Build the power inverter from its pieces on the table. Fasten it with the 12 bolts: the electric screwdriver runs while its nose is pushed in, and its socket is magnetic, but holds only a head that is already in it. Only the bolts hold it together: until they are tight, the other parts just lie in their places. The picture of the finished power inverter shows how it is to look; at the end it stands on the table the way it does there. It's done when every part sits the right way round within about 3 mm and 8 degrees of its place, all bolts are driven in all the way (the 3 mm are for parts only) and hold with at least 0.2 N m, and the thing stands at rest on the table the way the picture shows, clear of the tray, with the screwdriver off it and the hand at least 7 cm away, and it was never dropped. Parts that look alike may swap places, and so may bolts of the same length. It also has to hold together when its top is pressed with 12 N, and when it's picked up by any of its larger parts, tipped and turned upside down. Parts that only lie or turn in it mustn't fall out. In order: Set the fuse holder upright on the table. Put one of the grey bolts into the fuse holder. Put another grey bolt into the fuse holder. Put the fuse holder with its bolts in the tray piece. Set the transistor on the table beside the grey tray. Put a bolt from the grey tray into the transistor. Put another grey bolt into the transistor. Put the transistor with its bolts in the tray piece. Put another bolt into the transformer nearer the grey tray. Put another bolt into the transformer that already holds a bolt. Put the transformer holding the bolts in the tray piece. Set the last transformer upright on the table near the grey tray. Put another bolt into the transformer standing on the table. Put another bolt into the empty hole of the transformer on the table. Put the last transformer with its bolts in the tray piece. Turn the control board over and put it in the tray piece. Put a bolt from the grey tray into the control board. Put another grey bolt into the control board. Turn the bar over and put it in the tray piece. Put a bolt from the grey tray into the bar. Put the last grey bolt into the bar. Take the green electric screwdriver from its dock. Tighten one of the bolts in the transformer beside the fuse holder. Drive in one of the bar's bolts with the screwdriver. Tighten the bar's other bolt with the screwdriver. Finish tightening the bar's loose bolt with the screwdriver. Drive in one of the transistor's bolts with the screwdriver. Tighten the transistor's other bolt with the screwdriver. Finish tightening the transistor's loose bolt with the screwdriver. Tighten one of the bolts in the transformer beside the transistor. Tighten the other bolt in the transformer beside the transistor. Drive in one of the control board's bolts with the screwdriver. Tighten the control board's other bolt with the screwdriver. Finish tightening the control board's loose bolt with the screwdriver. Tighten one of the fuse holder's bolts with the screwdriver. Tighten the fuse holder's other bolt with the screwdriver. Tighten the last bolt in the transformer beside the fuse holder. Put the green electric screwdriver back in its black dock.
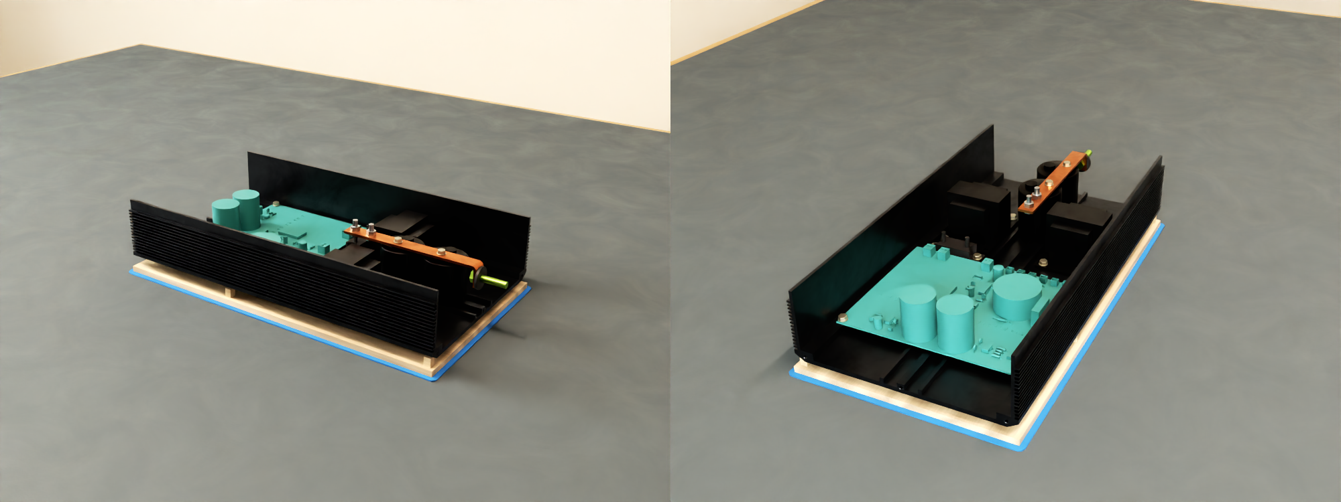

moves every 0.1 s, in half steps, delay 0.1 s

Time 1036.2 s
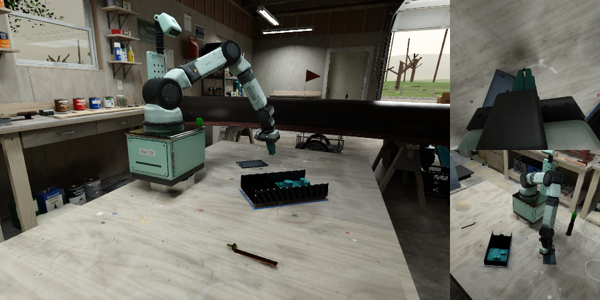C515 R572584561530593522581488442004e509463538

R570480424487482469500
R565480414481484474500e560490367
R556478405478488478500
R542482403474488483500
R527488398473490489500
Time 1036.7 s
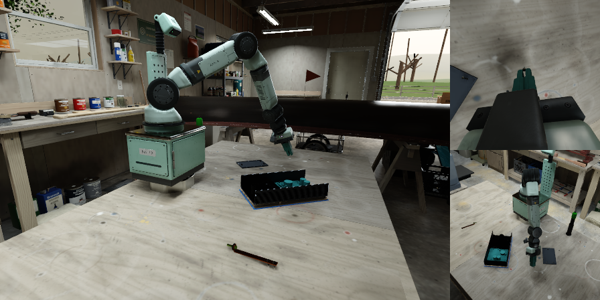C515 R588579538548587512582460459004e521459510

R517492396469492493500
R503496399468490501500
R493498398469490507500
R481498397471490513500
R469500401474488519500e475516581
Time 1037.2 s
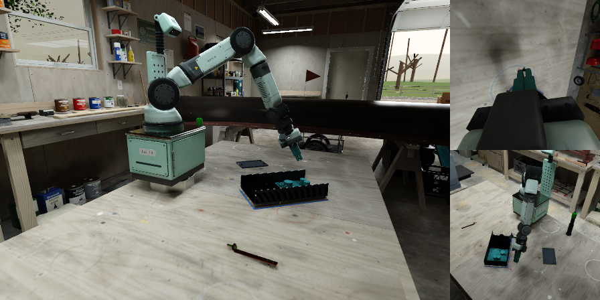C515 R588577509545589491586454479004e516457519

R458502408477484525500
R445508415479482530500
R438508426488478536500
R433508437496474537500
R429506455504472536500
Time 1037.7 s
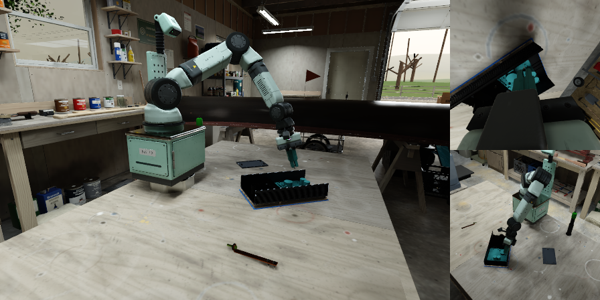C515 R573579488521597485598479503004e515460524

R431504477512472533500
R443506490515474527500
R455510497514478521500e511488453
R472514501511486513500
R486516502509492507500
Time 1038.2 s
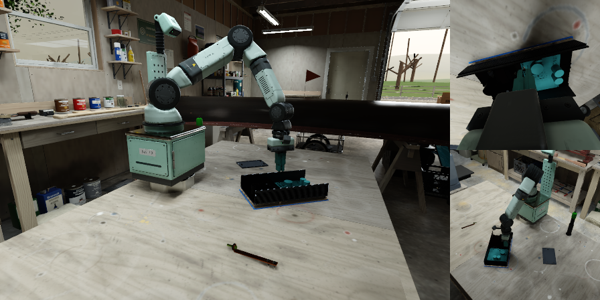C515 R559581485502600499597499524004e518457513

R494514503
R498510502
R500506500500500500500
hold
hold
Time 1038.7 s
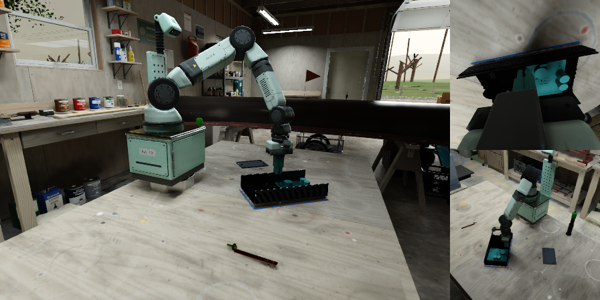C515 R558583485500600501597500525004e520458511

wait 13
R500504500
R502512500
R504522500
R502530500
R500532500
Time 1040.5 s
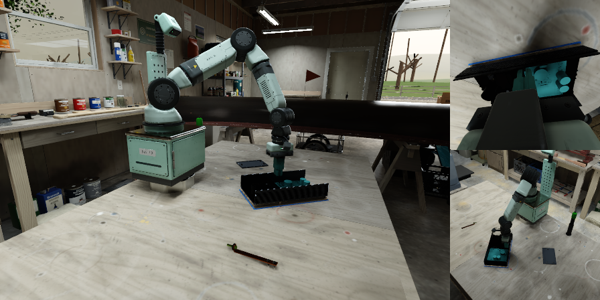C515 R559586485500600501597500525004e521460511

R500522500
R498514502
hold
hold
hold
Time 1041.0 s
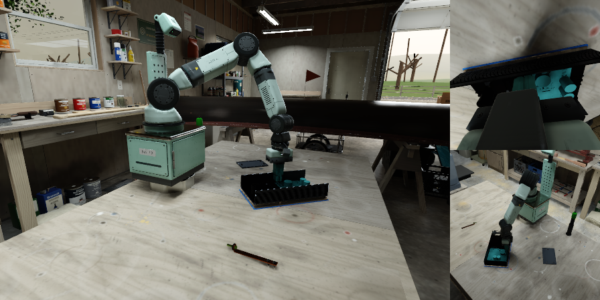C515 R559591485500600501597500525004e523463510

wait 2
R500504500
R500506498
hold
R500498500
R500498500
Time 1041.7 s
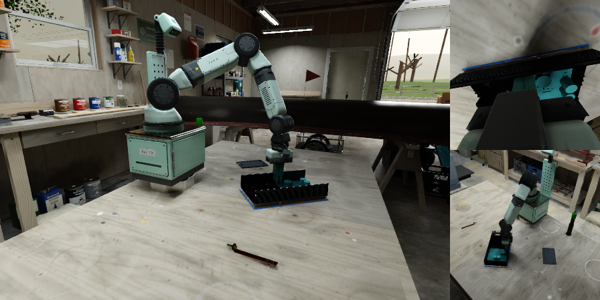C515 R559592485500600501597500525004e523464510

R500502500
hold
R500500500
hold
R500500500
R500502500
hold
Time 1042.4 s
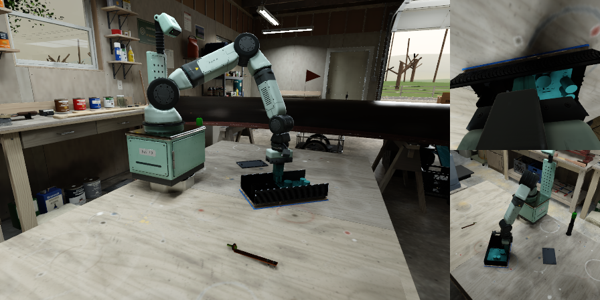C515 R558592485500600501597500525004e523464510

hold
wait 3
R498500500
hold
R500502500
hold
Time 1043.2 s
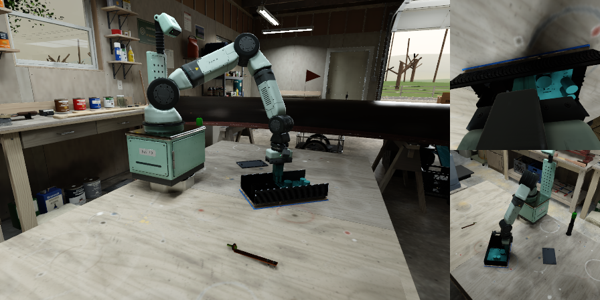C515 R558592485500600501597500525004e524464510

hold
hold
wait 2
R500502502
hold
R498500500
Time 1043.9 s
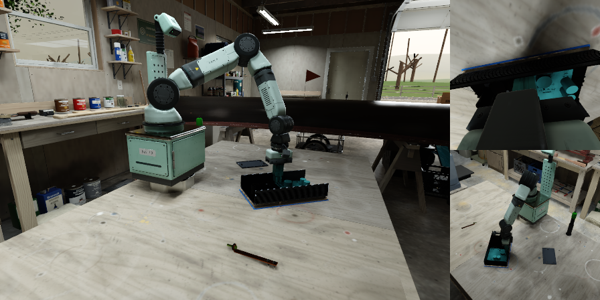C515 R558593485500600501597500525004e524464510

R498500498
hold
R500502498
hold
hold
